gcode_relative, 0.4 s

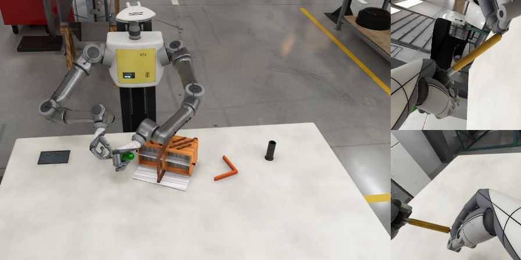R 722 -148 156, 61 59 -53, 54 -80 -26, 0, tips 19 45 122, 20 56 124, 7 47 75, -11 45 66. L 854 -95 181, 67 -13 -73, -21 91 -37, 0, tips 22 -64 115, 22 -41 73, 6 -39 73, -10 -36 67. Base. Camera 2077 -5 1333, -78 15 -60, 15 99 5

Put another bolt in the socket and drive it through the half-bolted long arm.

T1 G91 G1 X-1.2 Y1.2 Z1.2 A-3.1 B-1.8 C-2.5 S0.0
